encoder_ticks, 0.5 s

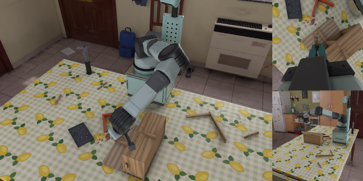R joints -46 68 -62 79 37 83 99, 487 45 965, -34 -29 -89, -87 45 19, 12. Camera 1009 379 1735, -69 -33 -64, -42 91 -2
1527,2817,1346,2945,2469,2993,3176,12

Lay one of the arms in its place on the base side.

1457,2763,1340,3052,2627,2851,3263,8
